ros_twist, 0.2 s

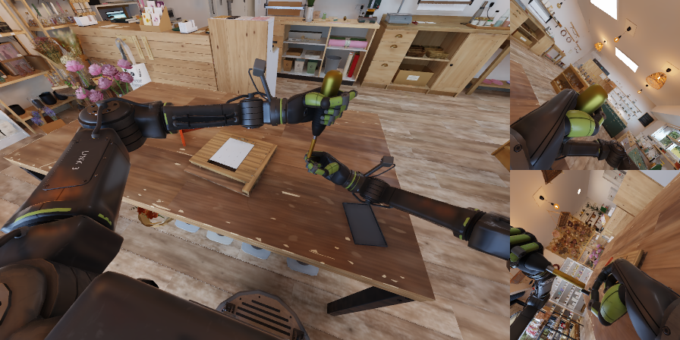R 501 -13 178, -46 87 19, 88 47 0, 0, tips 18 39 106, 20 51 108, 7 45 63, -10 43 56, -22 42 51. L 470 -73 372, -48 -87 7, -87 47 -15, 0, tips 36 -63 102, 20 -35 72, 6 -34 72, -9 -29 67, -21 -28 66. Base. Head 17 47. Camera 100 23 543, 65 20 -73, 29 -96 0

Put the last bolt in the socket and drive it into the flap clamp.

right_twist: {linear: {x: -0.001, y: 0.002, z: 0.021}, angular: {x: 0.00, y: 0.00, z: 0.00}}
right_gripper: {position: 0.000}
right_thumb: {thumb_x: 0.000, thumb_y: 0.000, thumb_z: 0.000}
right_index: {index_x: 0.000, index_y: 0.000, index_z: 0.000}
right_middle: {middle_x: 0.000, middle_y: 0.000, middle_z: 0.000}
right_ring: {ring_x: 0.000, ring_y: 0.000, ring_z: 0.000}
right_little: {little_x: 0.000, little_y: 0.000, little_z: 0.000}
left_twist: {linear: {x: 0.000, y: 0.000, z: 0.000}, angular: {x: 0.00, y: 0.00, z: 0.00}}
left_gripper: {position: 0.000}
left_thumb: {thumb_x: 0.000, thumb_y: 0.000, thumb_z: 0.000}
left_index: {index_x: 0.000, index_y: 0.000, index_z: 0.000}
left_middle: {middle_x: 0.000, middle_y: 0.000, middle_z: 0.000}
left_ring: {ring_x: 0.000, ring_y: 0.000, ring_z: 0.000}
left_little: {little_x: 0.000, little_y: 0.000, little_z: 0.000}
cmd_vel: {linear: {x: 0.000, y: 0.000}, angular: {z: 0.00}}
head: {pan: 0.00, tilt: 0.00}
